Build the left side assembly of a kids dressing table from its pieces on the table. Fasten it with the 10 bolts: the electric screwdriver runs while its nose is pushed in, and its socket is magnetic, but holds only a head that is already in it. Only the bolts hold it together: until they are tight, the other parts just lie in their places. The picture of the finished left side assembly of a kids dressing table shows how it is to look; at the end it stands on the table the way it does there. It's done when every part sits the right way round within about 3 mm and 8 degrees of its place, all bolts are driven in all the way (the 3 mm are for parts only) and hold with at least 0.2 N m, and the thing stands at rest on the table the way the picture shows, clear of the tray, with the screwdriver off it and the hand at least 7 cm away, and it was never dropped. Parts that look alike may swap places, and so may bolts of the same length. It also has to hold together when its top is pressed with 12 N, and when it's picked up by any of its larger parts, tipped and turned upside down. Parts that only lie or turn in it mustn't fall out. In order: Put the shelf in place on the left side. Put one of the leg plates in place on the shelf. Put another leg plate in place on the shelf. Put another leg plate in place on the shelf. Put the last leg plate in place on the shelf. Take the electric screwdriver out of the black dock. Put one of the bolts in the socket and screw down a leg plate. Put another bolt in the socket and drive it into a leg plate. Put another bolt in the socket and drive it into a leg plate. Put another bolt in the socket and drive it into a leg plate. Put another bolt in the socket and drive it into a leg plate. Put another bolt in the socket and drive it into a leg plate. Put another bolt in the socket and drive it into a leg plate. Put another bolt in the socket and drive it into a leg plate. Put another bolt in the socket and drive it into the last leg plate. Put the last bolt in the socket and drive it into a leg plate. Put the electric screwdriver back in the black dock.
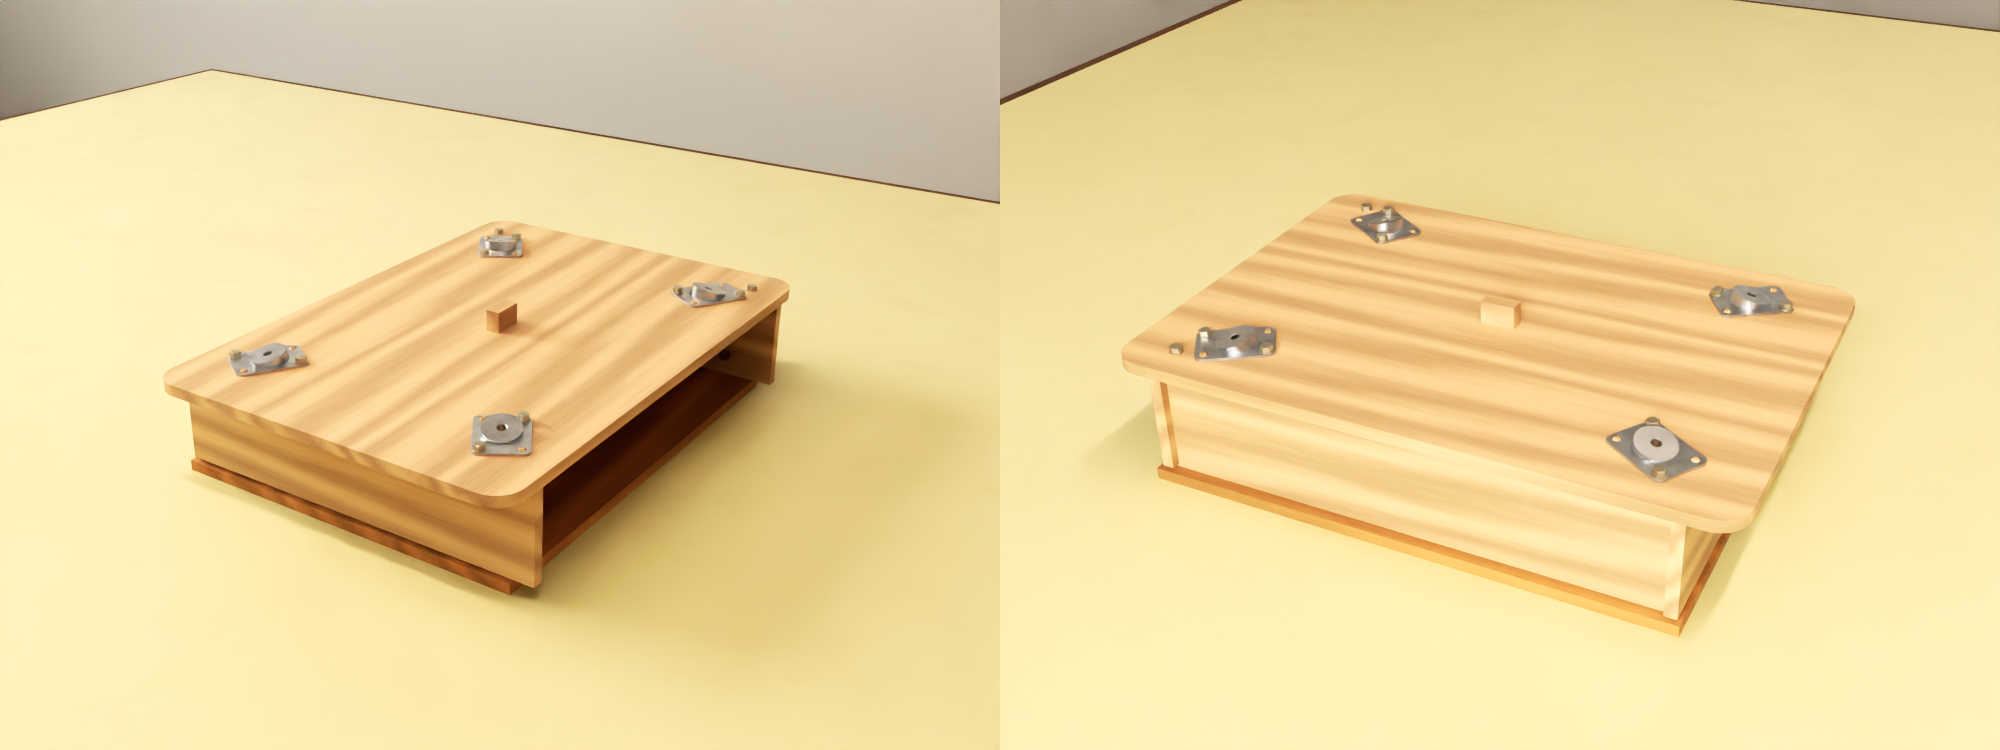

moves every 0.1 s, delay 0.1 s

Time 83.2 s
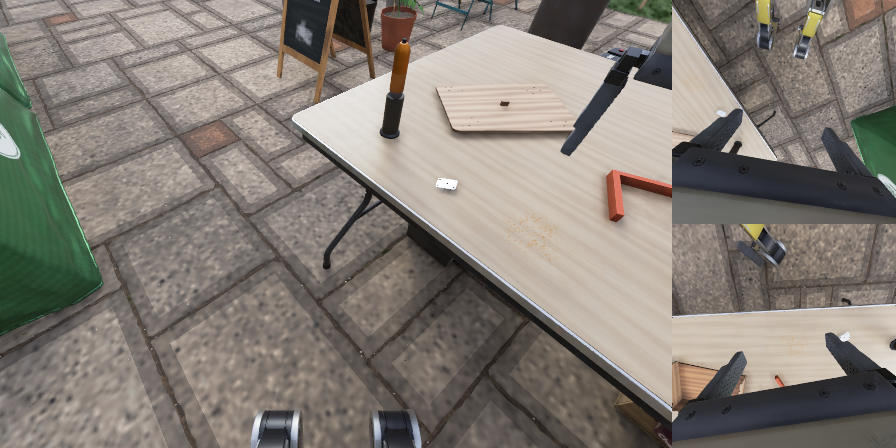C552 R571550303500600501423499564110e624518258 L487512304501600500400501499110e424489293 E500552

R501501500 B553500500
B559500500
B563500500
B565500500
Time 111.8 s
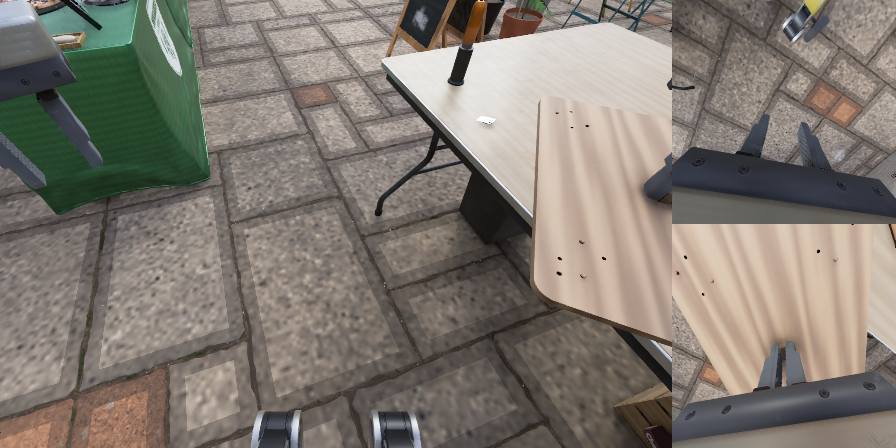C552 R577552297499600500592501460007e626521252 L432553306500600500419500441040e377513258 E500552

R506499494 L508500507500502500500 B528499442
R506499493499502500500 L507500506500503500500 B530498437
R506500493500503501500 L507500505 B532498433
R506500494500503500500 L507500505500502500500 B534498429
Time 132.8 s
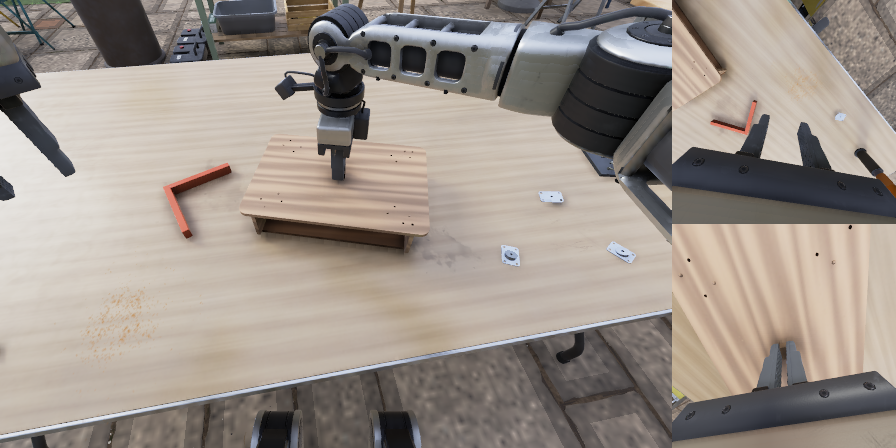C552 R501593349500600499514501599009e559531306 L427552302500600500423500436040e375515256 E500552

R500500506
hold
R500500501
R499500498
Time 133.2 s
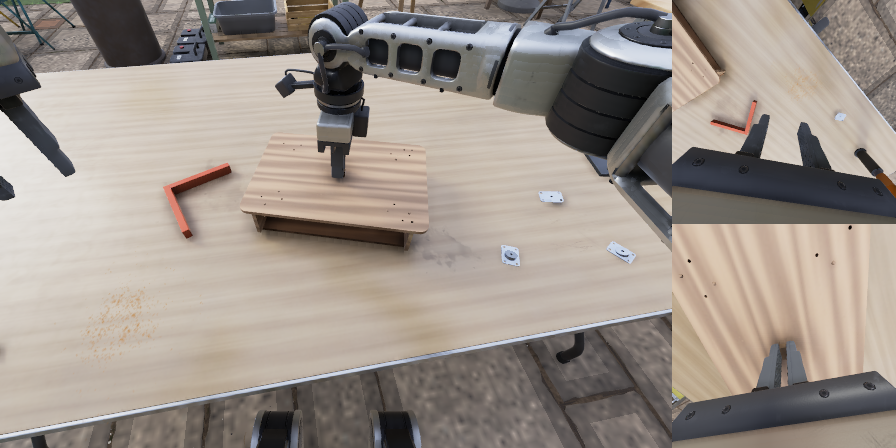C552 R500593350500600499514501599009e557532307 L427552302500600500423500436040e375515256 E500552

R499500496
R499500495
R498501494
hold
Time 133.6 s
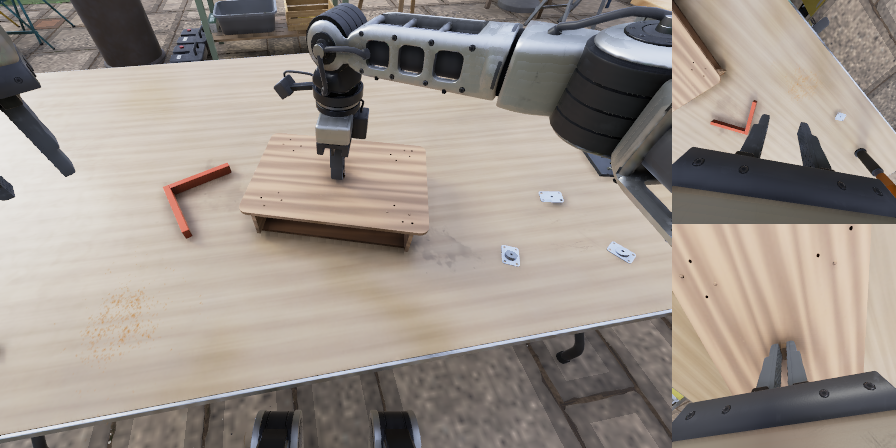C552 R500593349500600500514500599010e558531306 L427552302500600500423500436040e375515256 E500552

R499500499
R500500500
R501500501
hold
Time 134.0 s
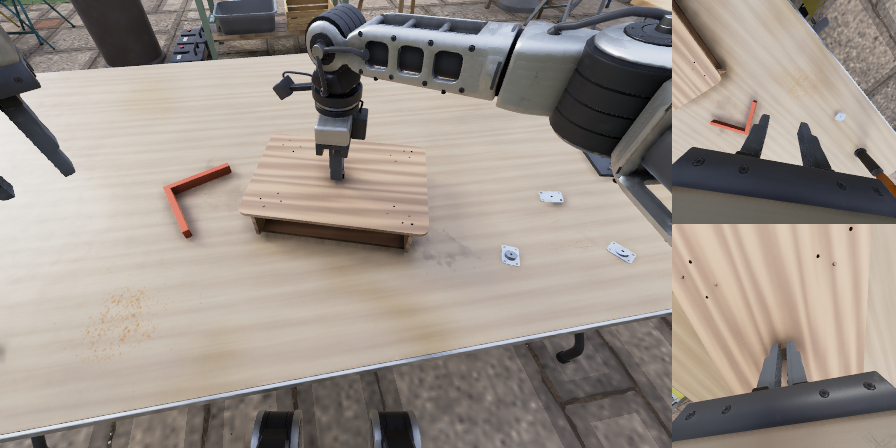C552 R500593349500600499514501599009e558531306 L427552302500600500423500436040e375515256 E500552

hold
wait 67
R500501500
R502502500
R503502499501500500491
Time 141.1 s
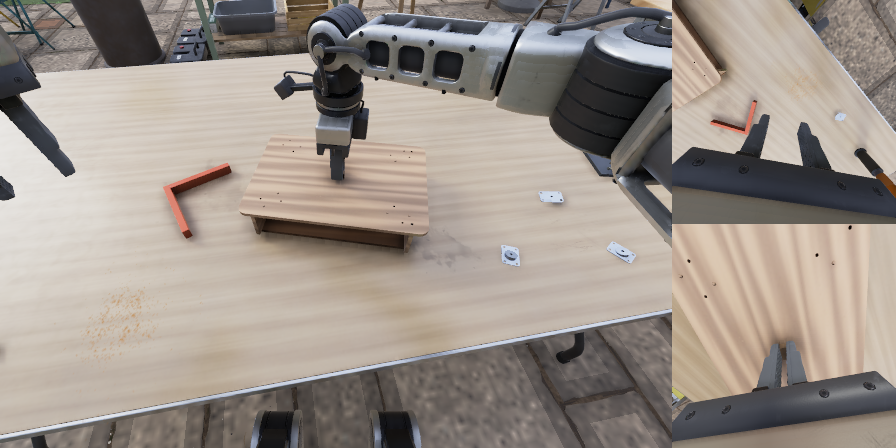C552 R500593349500600499514501599009e558532307 L427552302500600500423500436040e375515256 E500552

hold
R501501500
hold
R502501498500499500500
R504501491500497500500
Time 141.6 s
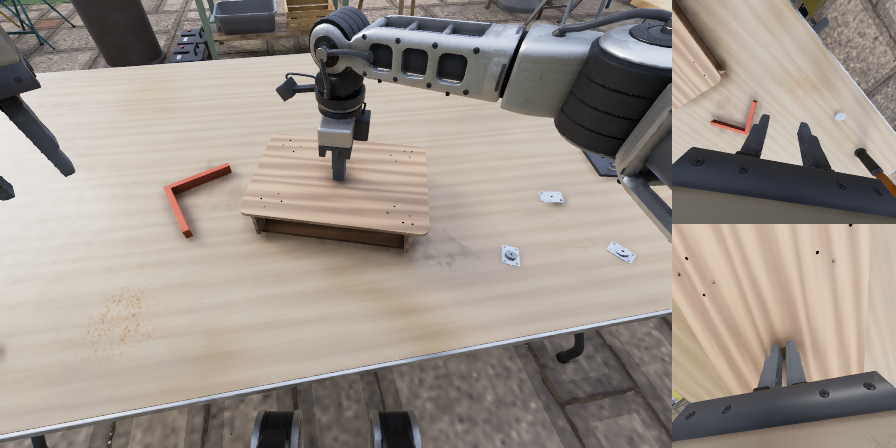C552 R501593349500600500514500599007e559532306 L427552302500600500423501436040e375515256 E500552

R506502483500495500500
R506502479499493500500
R507502477499493500500
R507502476499493500500
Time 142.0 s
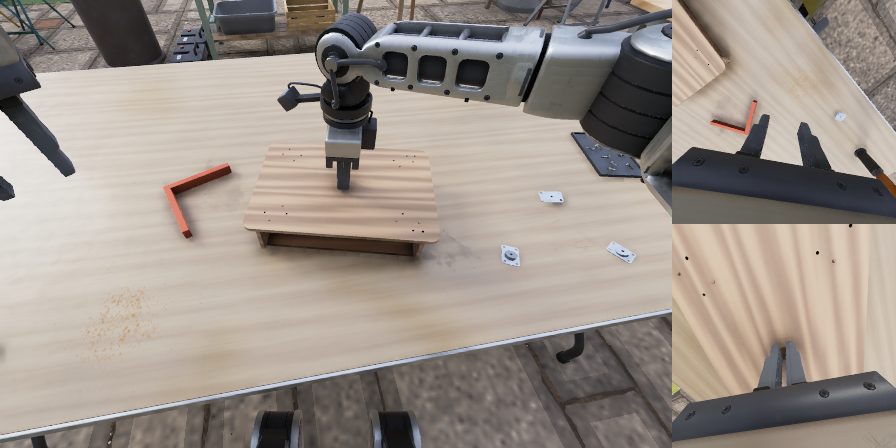C552 R503593342500600501507499600007e565531306 L427552302501600500423501436040e375515256 E500552

R507502477499493500500
R507502477499493500500
R507502476499493500500
R506502476499493500500
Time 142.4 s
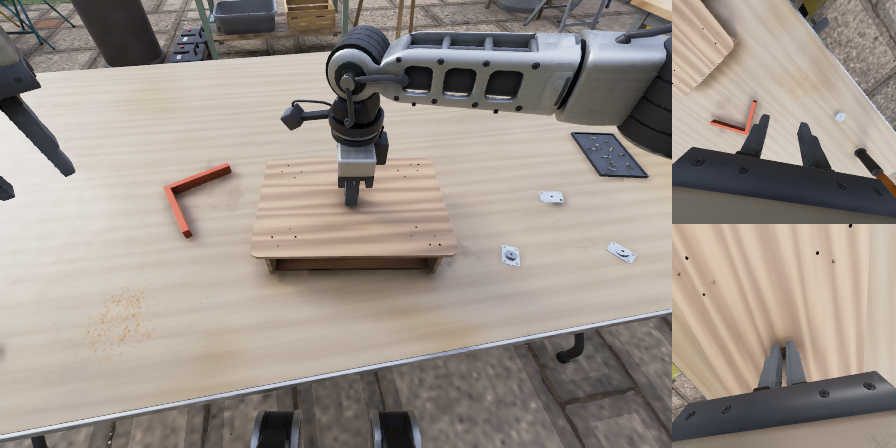C552 R506593333500600501497499600007e572531305 L427552302501600500423501436040e375515256 E500552

R506502477499493500500
R506502477499492500500
R506502477499493499500
R506502478499493499500
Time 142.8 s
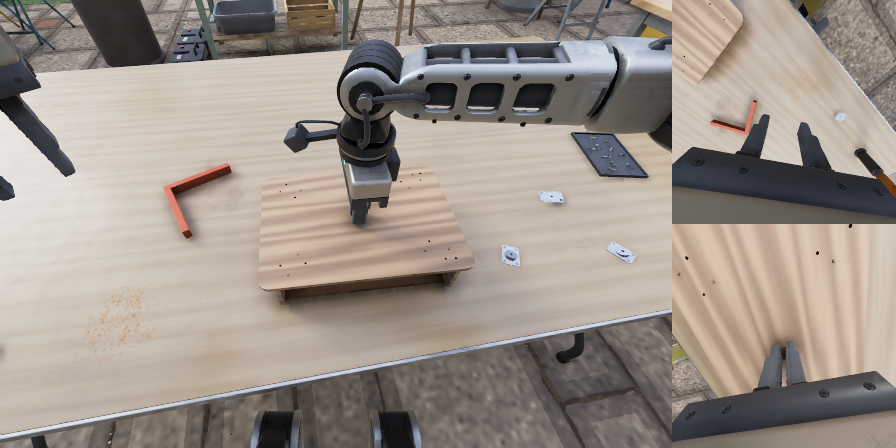C552 R508593322499600501485499599007e578531303 L427552302501600500423500436040e375515256 E500552

R506502480499494499500e508497497
R505502483499495499500 Le500500500
R504502487499496500500e504499499
hold
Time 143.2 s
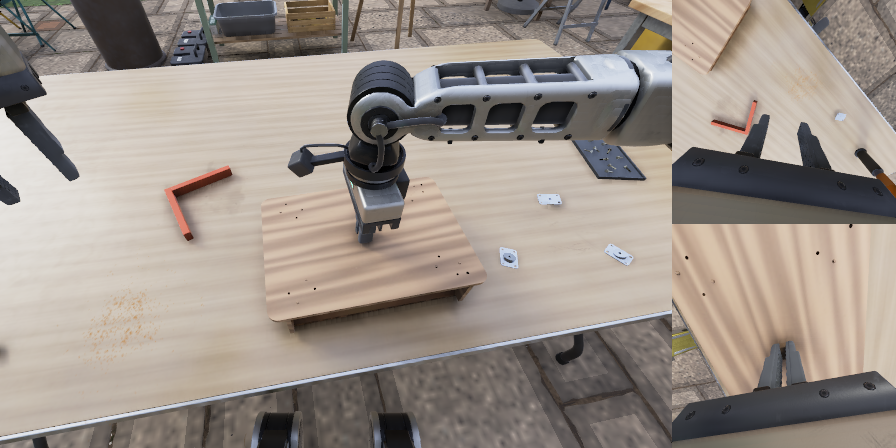C552 R510593317499600501479499598007e581530302 L427553302500600500423500436040e374514256 E500552

hold
hold
hold
hold
hold
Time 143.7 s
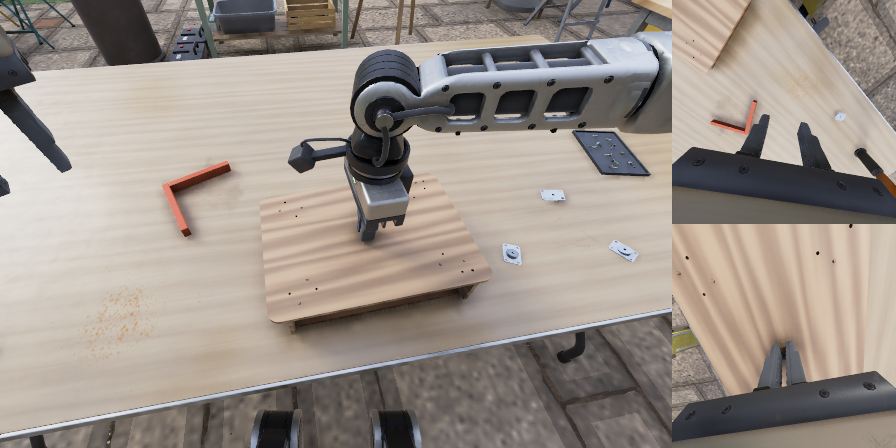C552 R510592316499600501478499598007e581528302 L427551302500600500423500436040e375515256 E500552

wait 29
R501502498499499499519
hold
R500501499
hold
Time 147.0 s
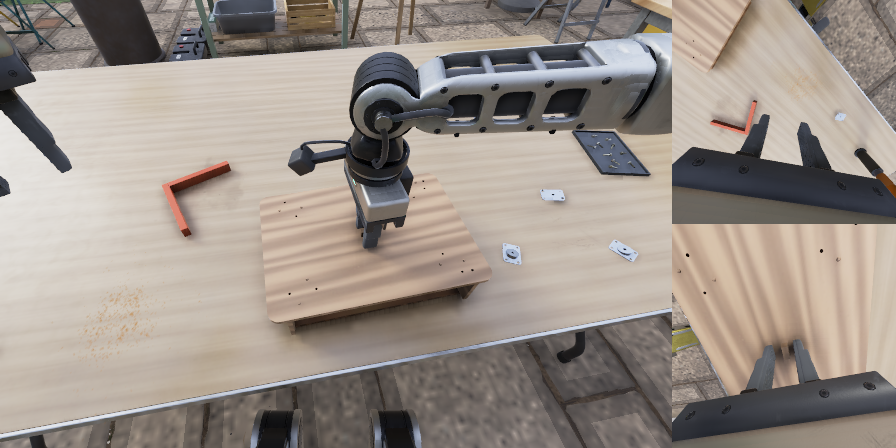C552 R511592315500600500477500597026e581528302 L427551302500600500423500436040e375515256 E500552

R500499500
R500491500
R500480500500500500504
R500477500
R500480500
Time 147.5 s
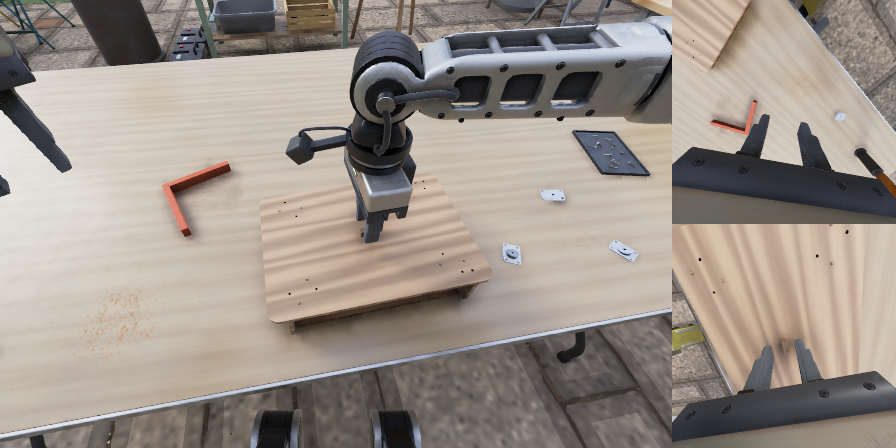C552 R511586315500600500477500597030e582525302 L427551302500600500423500436040e375515256 E500552

R499487500
hold
R500500500
hold
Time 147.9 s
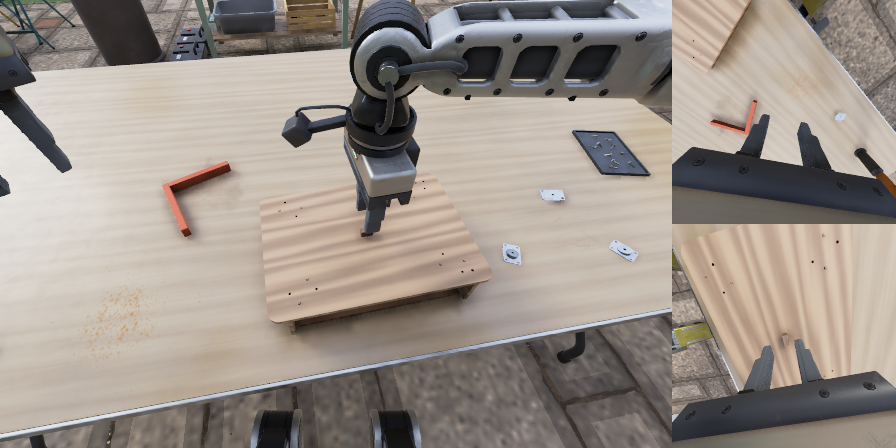C552 R511582315500600500477500597030e581524302 L427551302500600500423500436040e375515256 E500552

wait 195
R500497500
R501487500
R508482503500501500505
R523489509500503500500
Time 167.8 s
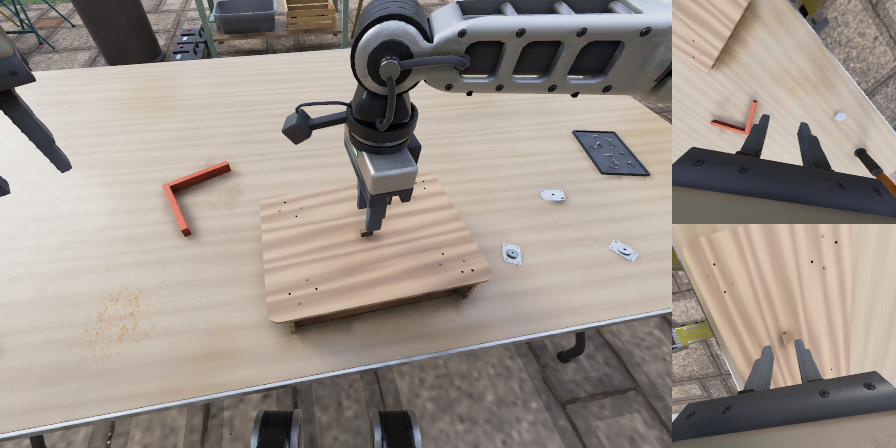C552 R511580315500600500477500597030e582522301 L427551302500600500423500436040e375515256 E500552

R537499514500505501500
R545505516500506500500
R547507517500506500500
R547507518500506500500
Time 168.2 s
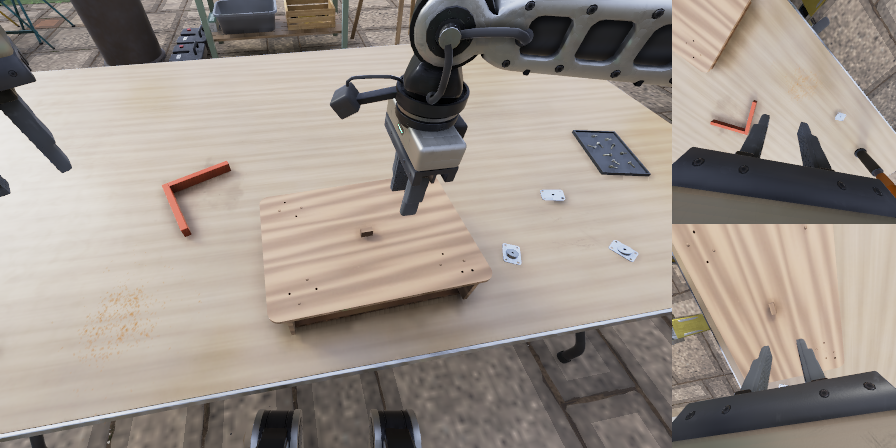C552 R525578321500600500484500599035e593522296 L427551302500600500423500436040e375515256 E500552

R547507519500506500503
R546507519500506499500e522501481
R546507518500506499500 Le500500500
R546506518500506500500
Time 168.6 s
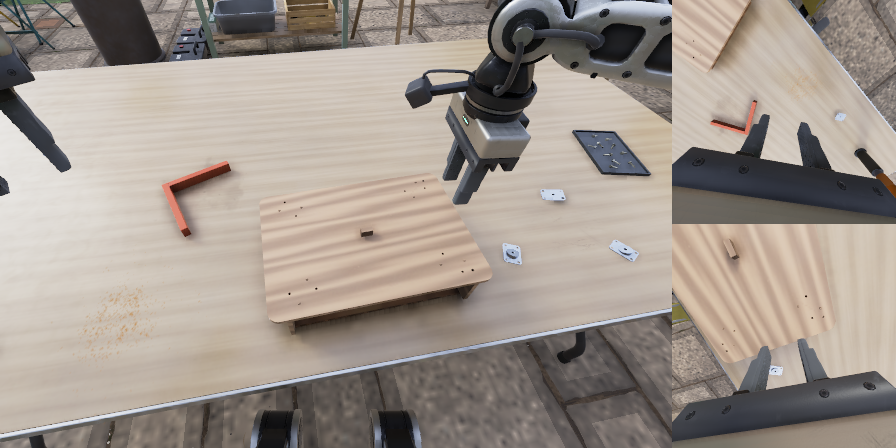C552 R546580329500600500493500600038e605523287 L427550302501600500423501436040e375514256 E500552

R547507518500507500500
R547509518500507500500
R547506519501506499504
R547505518501506499500
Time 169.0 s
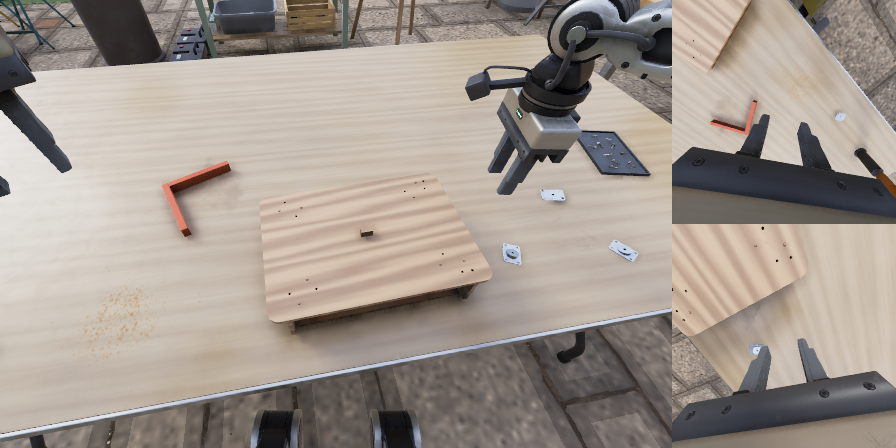C552 R567584337499600500503500600038e612525280 L427551302500600500423500436040e375515256 E500552

R547506517500506500497
R548507517500506500500
R546506517500506500500
R543506517500506499500
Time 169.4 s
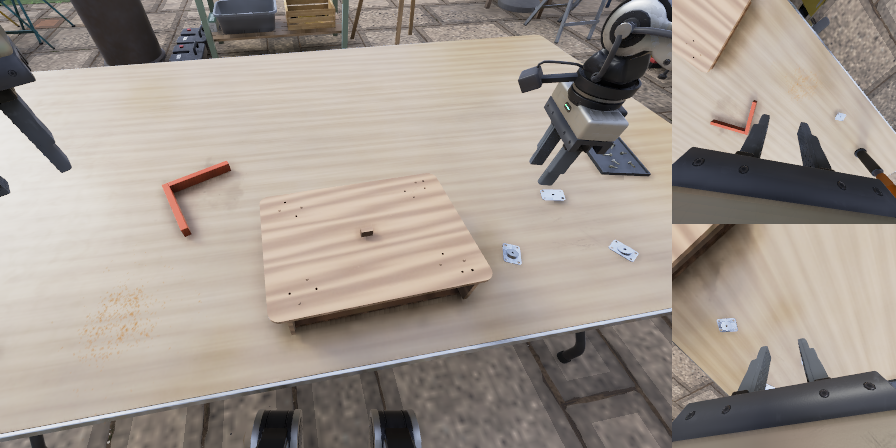C552 R588587345499600500512500599040e614527277 L427551302500600500423501436040e375515256 E500552

R537505515500505499500
R527503511501503500500
R517501507501502500500
hold
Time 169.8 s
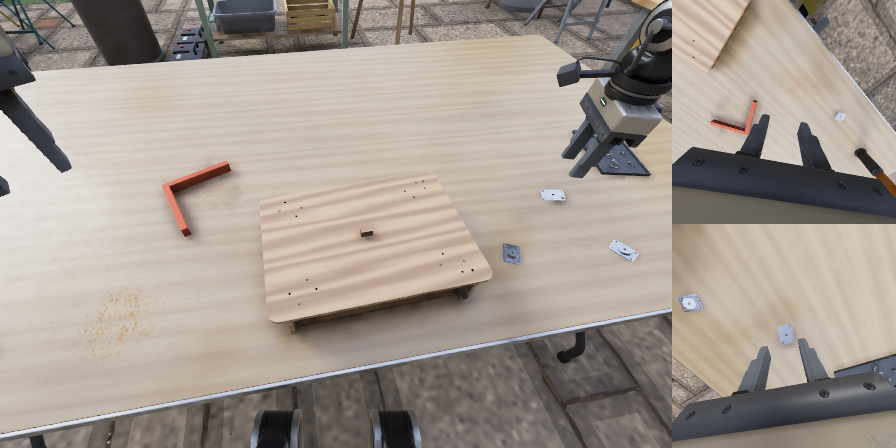C552 R604589351499600500519500598040e613529279 L427551302500600500423501436040e375515256 E500552

R501500501
hold
hold
hold
hold
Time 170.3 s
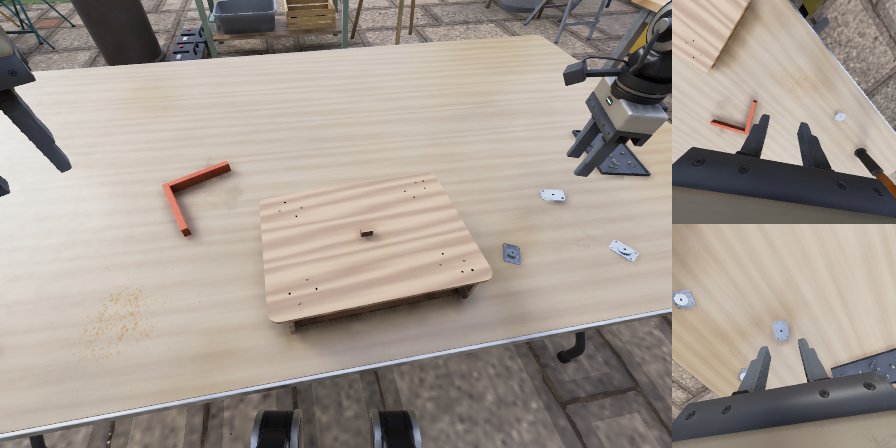C552 R606589352499600500520500598040e613529280 L427551302500600500423500436040e375515256 E500552

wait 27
R501501500500500500503
R503508498
R505517497500500500497
R507524496
R508526496
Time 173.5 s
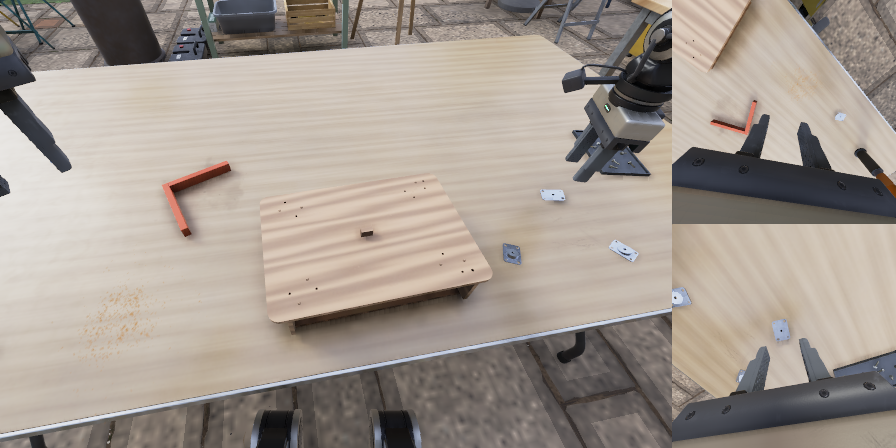C552 R607594351499600500520500598038e613531279 L427551302500600500423500436040e375515256 E500552

R506522496
R503516497
R502512499
R501511500
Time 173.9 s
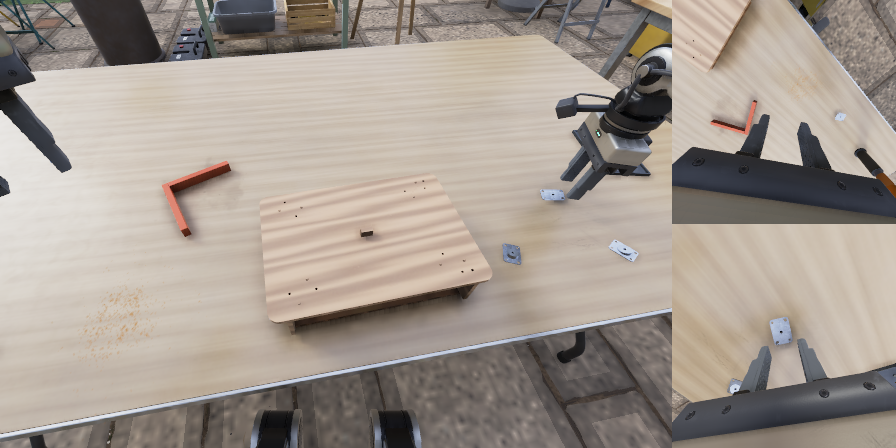C552 R610603349499600500520500598038e613534278 L427551302500600500423500436040e375515256 E500552

R500510500
R499509500
R499506500
hold
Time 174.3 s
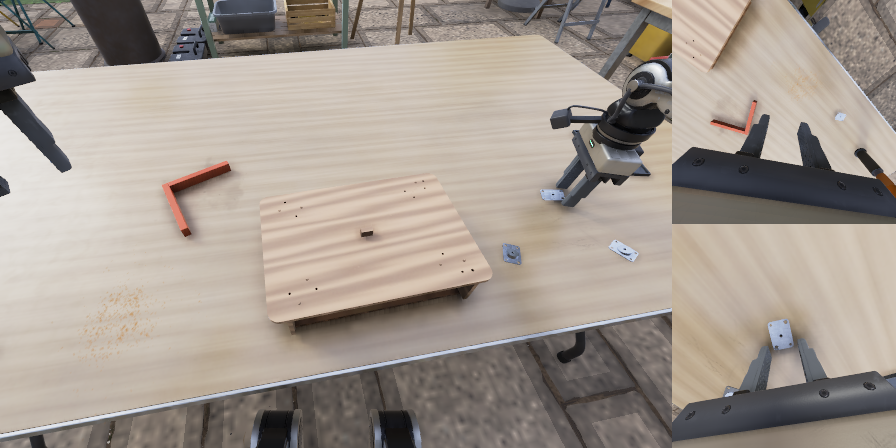C552 R610607349499600500520500598038e613536279 L427551302500600500423500436040e375515256 E500552

hold
R500500500500500500462
hold
hold
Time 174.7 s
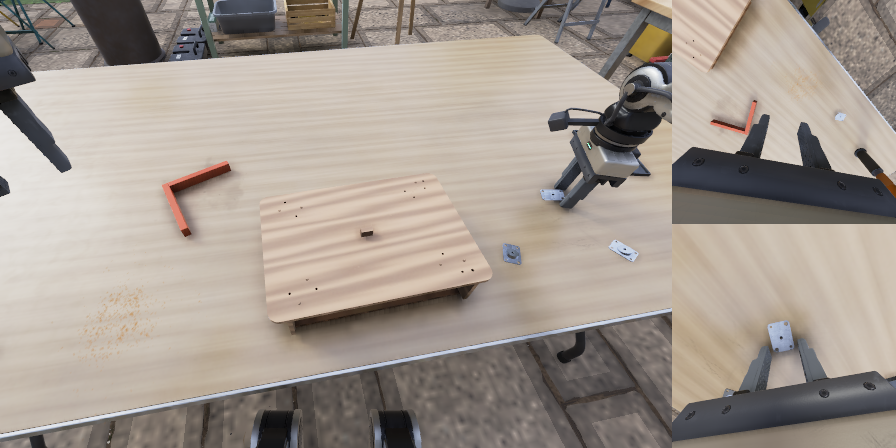C552 R609607349500600500520500598030e613536279 L427551302500600500423500436040e375515256 E500552

hold
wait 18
R500498500
R500489500
R499478499
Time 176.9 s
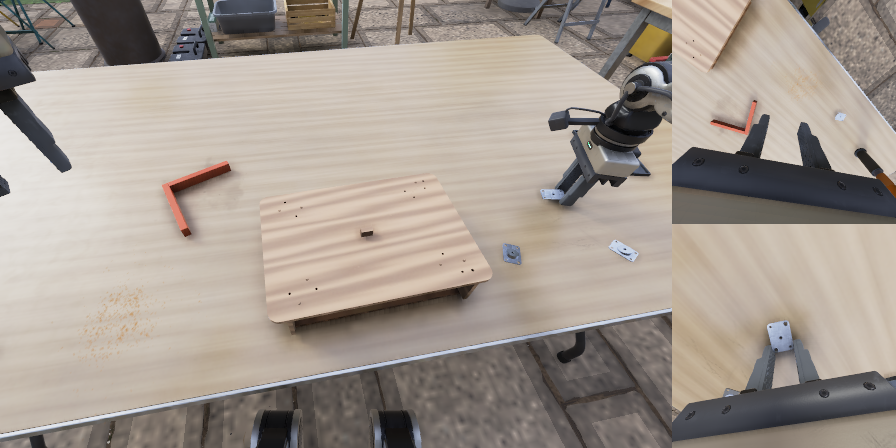C552 R609606349500600500520500598027e613535278 L427551302500600500423500436040e375515256 E500552

R493470492
R485466483
R480466475
R477467470e514485477
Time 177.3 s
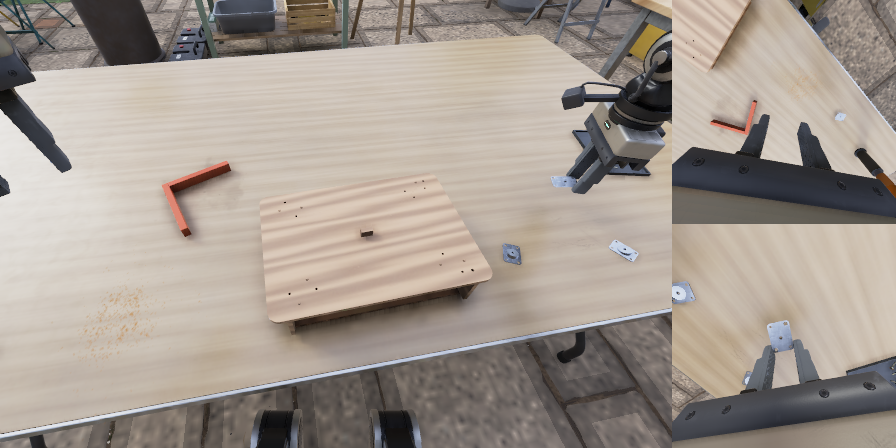C552 R605593344500600501520499598027e617531274 L427551302500600500423500436040e375515256 E500552

R476468469499500500500 Le500500500
R476469470e509490482
R476469469
R475467469
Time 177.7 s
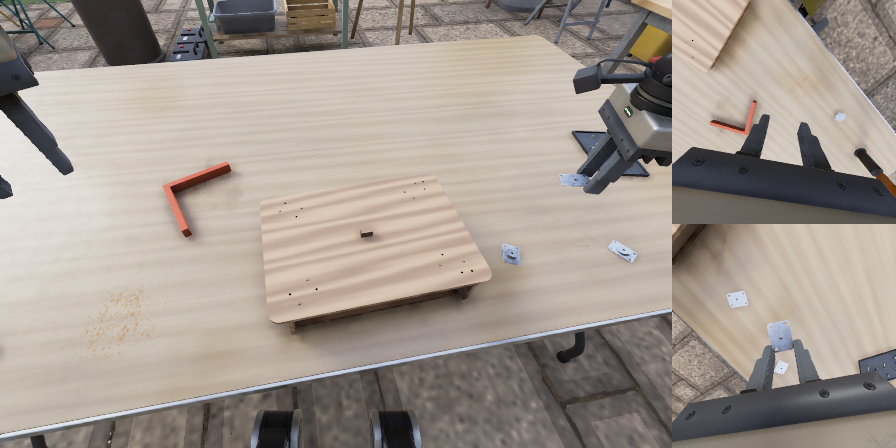C552 R595580331500600501520499598027e622527264 L427552302500600500423500436040e375515256 E500552

R475469468
R475469469
R475468469
R474468469
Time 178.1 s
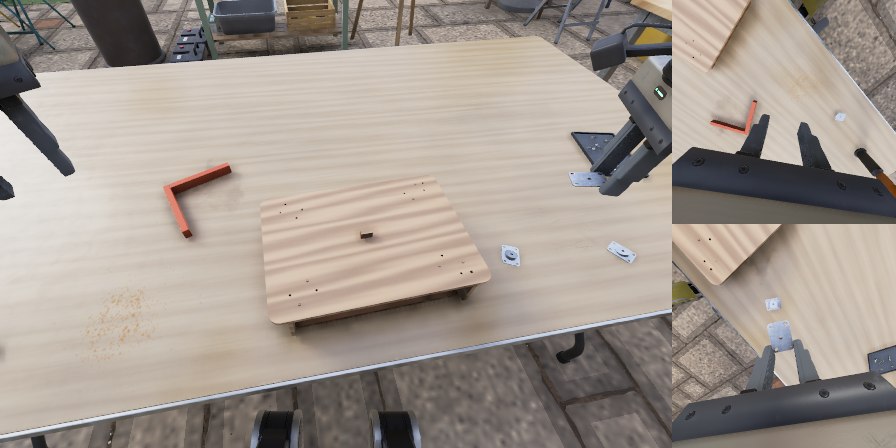C552 R584566317500600501520499598027e625524259 L427552302500600500423500436040e375515256 E500552

R476470471
R478473474
R483479480
R489486487
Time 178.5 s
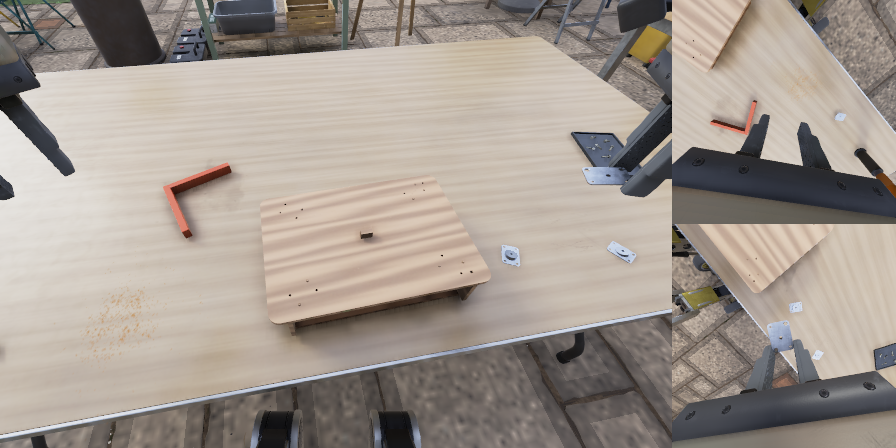C552 R574554305500600501520499598027e625521258 L427552302500600500423500436040e375515256 E500552

R494493494
R498498498
hold
hold
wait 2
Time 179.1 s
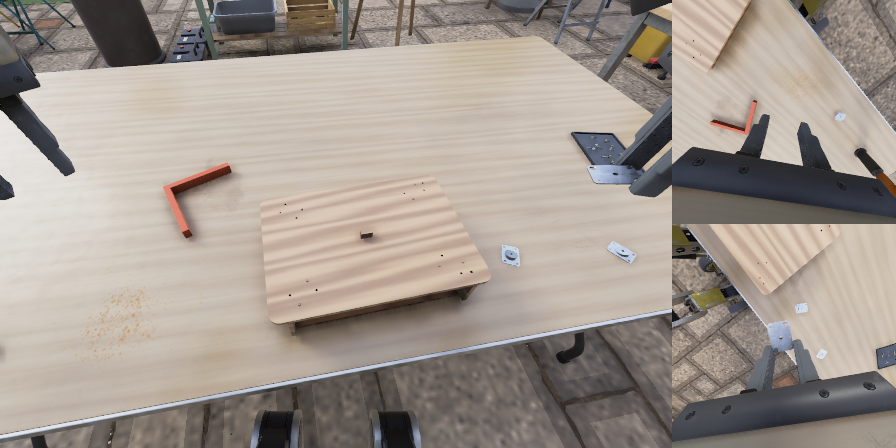C552 R572551303500600500520500598027e624520258 L427552302500600500423500436040e375515256 E500552

hold
R501500498 L501500501 B501500491
R506500494500502500500 L507500506500502500500 B502500475
R514500488500505500500 L515500512500505500500 B503500458
R518501485500506500500 L518500514500506500500 B504500450
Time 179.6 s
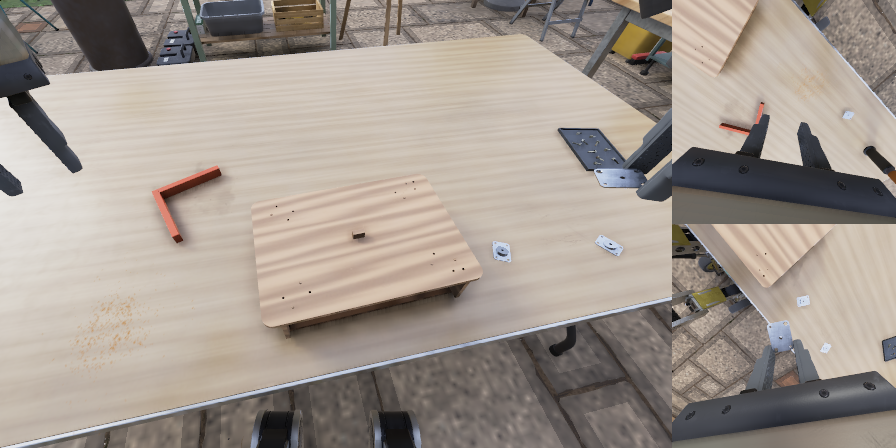C552 R574551301500600500522500597027e625520259 L429552303501600500422501438040e375515255 E500552

R513500488500505500500 L514500510500505500500 B504500453
R503499497500501500500 L504500503500501500500 B502500467
R492499507500497500500 L491500494500497500500 B501500485
R485500513500495500500 L483500487500495500500
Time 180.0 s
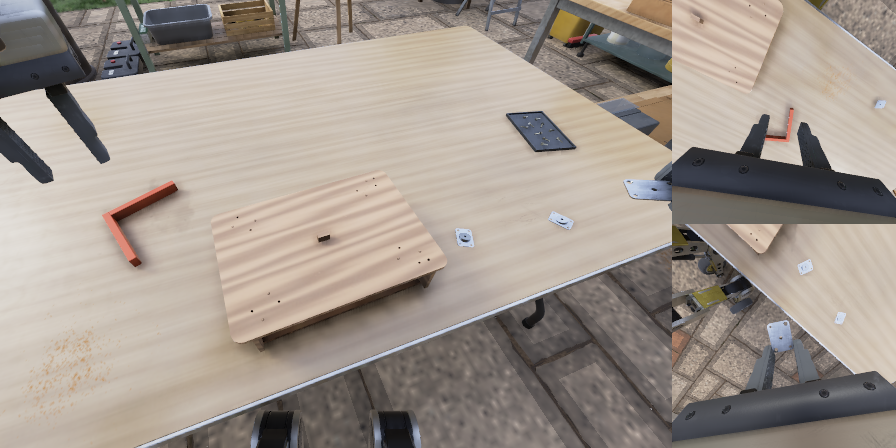C552 R577551298499600500526500597027e626521252 L432552306500600500420500440040e377513262 E500552

R484500514500495500500 L483500487501495500500
R489500510500496500500 L489500491500496500500
R495500505 L495500495
hold
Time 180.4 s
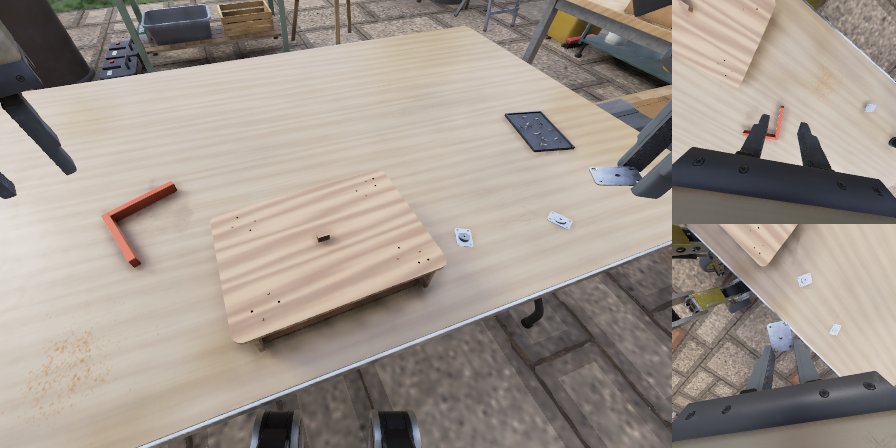C552 R572551302500600500520500598027e624520258 L427552302500600500423500436040e375516256 E500552

L500500500
hold
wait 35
R500493500
R500481501
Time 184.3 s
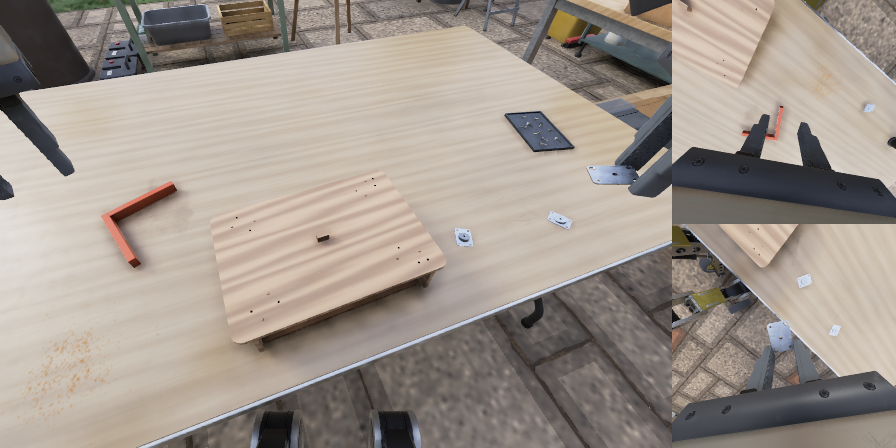C552 R572551303500600500520500598027e624520258 L427552302500600500423500436040e375516256 E500552

R493478502500498504500
R482482503500495511500
R470493506500491519500 L502494500500500499500
R461507508500488525500 L504486500500499497500
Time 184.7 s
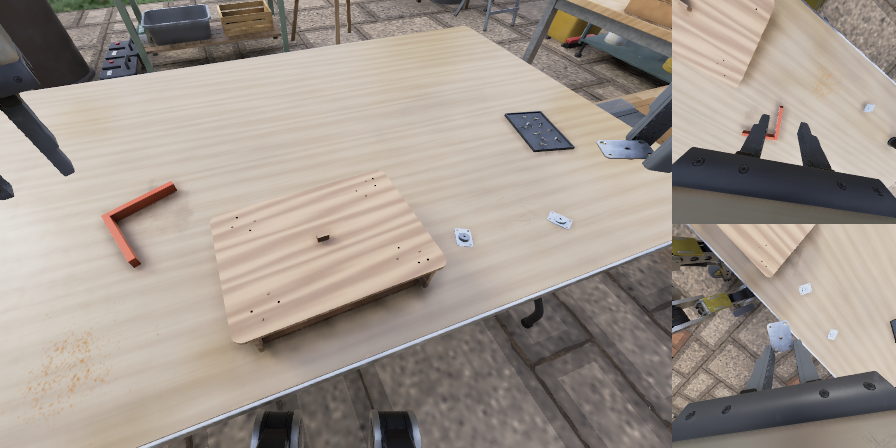C552 R566543304488599500515502599027e623518261 L427552302501600500423500436040e375515256 E500552

R456514509501487529500 L514489503500497489500
R455515509503487530500 L528500507499495479504
R455514509504488530500 L537508509498494472500
R455513509505489530500e501514500 L539510510498494470500
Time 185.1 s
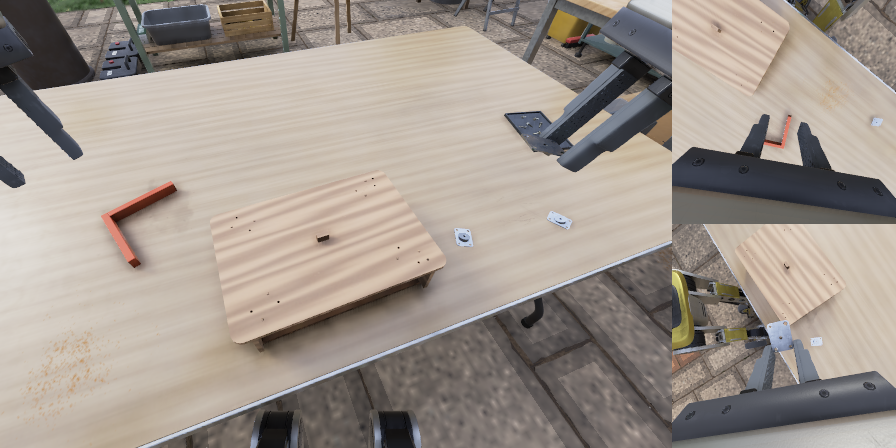C552 R550547307454589496496502600027e624523261 L434549303517598500427513433044e374516256 E500552

R455513509507490530500 L539509510498494469500
R456513508508491531500 L540508509497494469500
R457512509508492531500 L540507509496494469500
R458511510509493530500 L539507508495495469503
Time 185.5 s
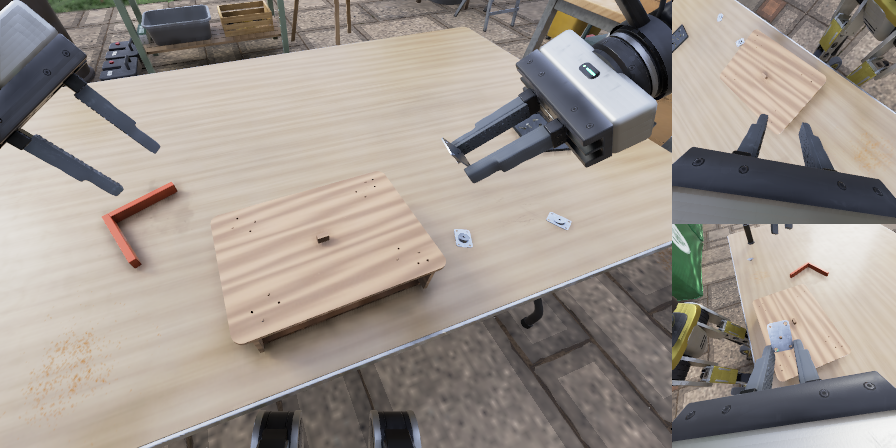C552 R530553311420560493482488598027e623531263 L451553307559581499446539426044e373522254 E500552

R459511510511495530500 L538506508495496468500
R459511509511497531500 L537506508495496468494
R461511509511498530500e477548515 L536505509494496469500
R463511508510499529500 L535505509493497470500e508520520
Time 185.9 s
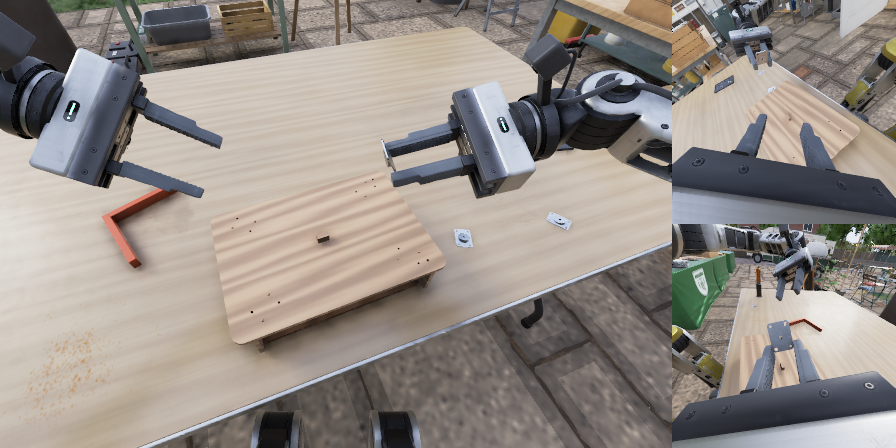C552 R512558315402520491484466593027e617547269 L468556311589545499473552419047e373528256 E500552

R470509507508500524500 L533504509494498473500
R479506505507500517500 L531504508496498478500
R489503502504500510500 L529503504497499485500
R496502501 L527501501499499493500
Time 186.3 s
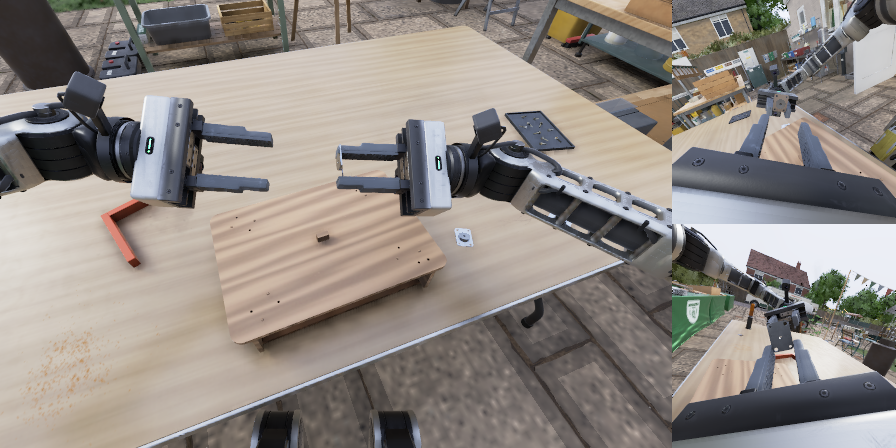C552 R499561318402485490498451587027e605566273 L483557314600506500497551414042e378538265 E500552

L523500500
R500500499 L519500499500500500500
L512500499
hold
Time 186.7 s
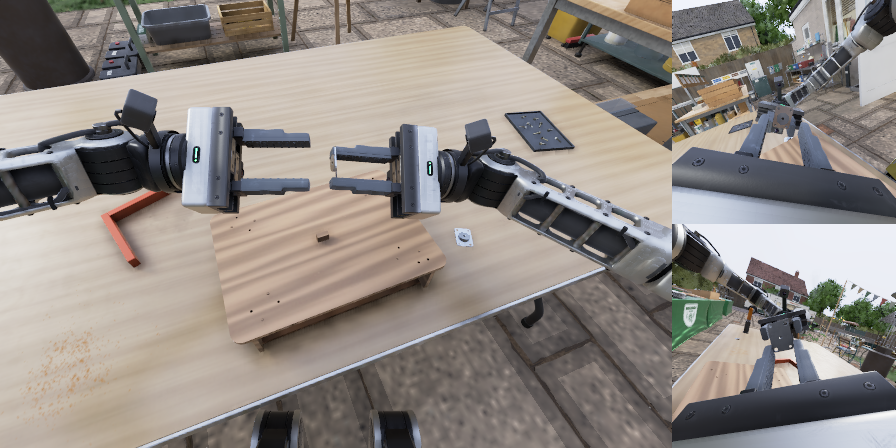C552 R498562318402482490500450587027e603568273 L493557315600500500500550413042e382543271 E500552

hold
L500500500
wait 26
L502500500500499499483
L506499500499497499500
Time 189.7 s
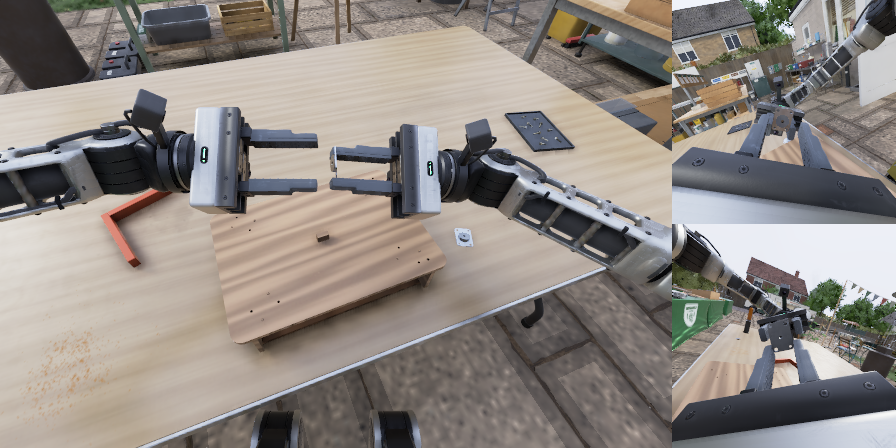C552 R498562318402482490500450587027e603568273 L495557315600500501501550413042e383543272 E500552

L509499500499497499481
L508499500499498499500
L507499500
L506500500e503499505
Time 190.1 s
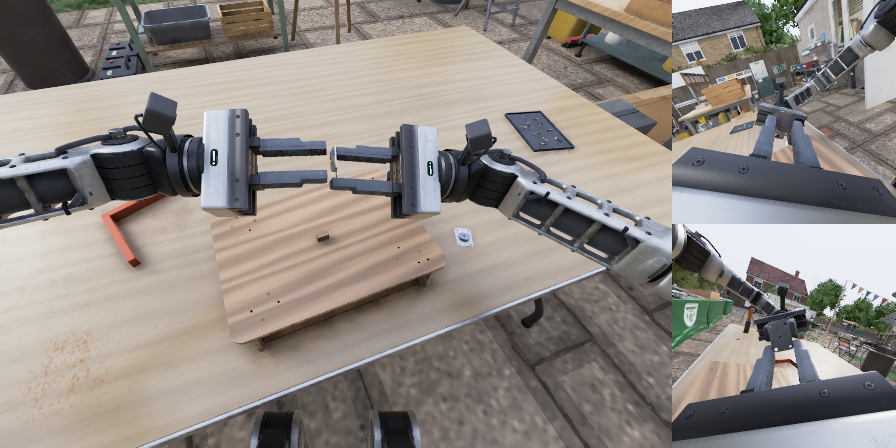C552 R498562318402482490500450587027e603568273 L497557315600499504504549413023e384545273 E500552

L505500501
hold
hold
L500500499500500500477
